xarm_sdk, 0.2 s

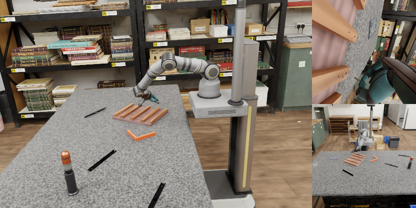R 373 -187 68, -77 -1 -64, 1 -100 0, 0, tips 15 34 91, 16 44 92, 5 36 58. Base. Camera 391 1571 743, 0 -93 -36, -100 2 -6
arm.set_servo_cartesian([373.3, -187.5, 67.6, -179.9, 50.3, 0.6])
arm.set_gripper_position(0)
arm.move_thumb(15.0, 33.7, 90.5)
arm.move_index(15.8, 44.5, 91.5)
arm.move_middle(5.2, 36.2, 58.4)
base.move(0.0, 0.0, 0.0)

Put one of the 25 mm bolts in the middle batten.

arm.set_servo_cartesian([371.4, -190.4, 56.2, -179.9, 50.3, 0.6])
arm.move_thumb(15.5, 35.7, 89.5)
arm.move_index(15.6, 43.6, 91.1)
arm.move_middle(5.1, 36.2, 58.4)
